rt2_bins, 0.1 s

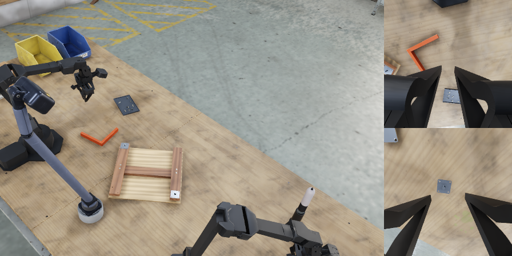R 343 -755 93, 0 0 -100, 70 71 0, 54. L 308 419 187, 0 1 -100, 25 97 1, 21. Camera -453 -778 1339, 59 43 -69, 66 -74 10

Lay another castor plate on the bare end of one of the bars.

0 126 126 122 128 128 127 47 128 128 128 128 128 128 177
